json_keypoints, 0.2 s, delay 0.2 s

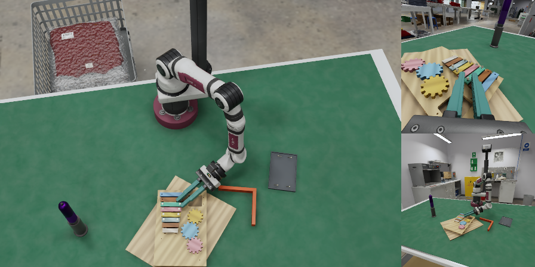R 396 -31 50, 45 -84 -31, -88 -48 1, 13. Camera 978 -49 1504, -50 7 -87, 16 99 -1
{"arm": {"points": [341.6, 69.6, 86.9, 410.2, -23.1, 49.8, 381.0, -38.9, 50.0]}}

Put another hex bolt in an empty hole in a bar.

{"arm": {"points": [340.3, 81.1, 106.4, 405.5, -11.9, 64.7, 378.6, -25.6, 64.3]}}
